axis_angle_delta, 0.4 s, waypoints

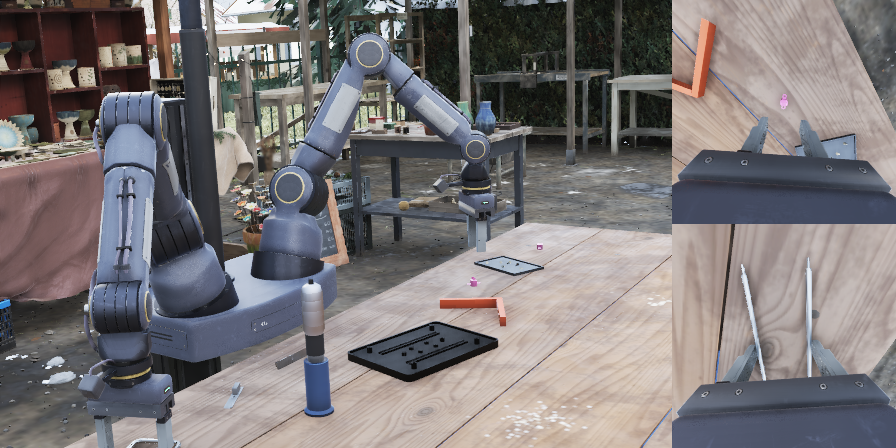R 350 -563 13, 0 0 -100, -92 -38 0, 78. L 372 450 99, -1 0 -100, -73 68 1, 45. Base. Camera 1277 -1310 583, -58 79 -21, 81 58 -6

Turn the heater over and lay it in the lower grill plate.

right position: -0.1 0.4 3.4; rotation: 0.03 0.03 1.00 1.0; gripper: 6.1
left position: 0.0 0.0 0.0
